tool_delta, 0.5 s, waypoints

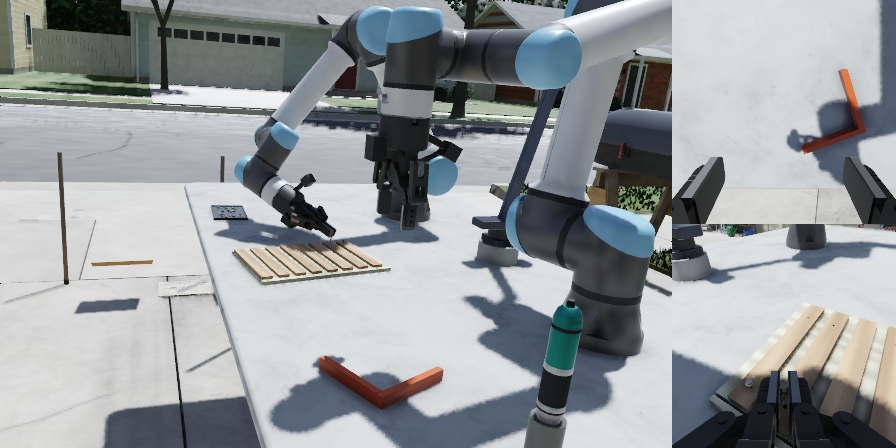R 4 392 1380, 79 38 -48, -52 1 -85, 6. L 107 213 860, 0 100 0, 31 0 -95, 85. Camera 443, 2 26 96, 100 -7 0

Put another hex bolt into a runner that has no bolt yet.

R496500501500500500494 L500500500500500499501
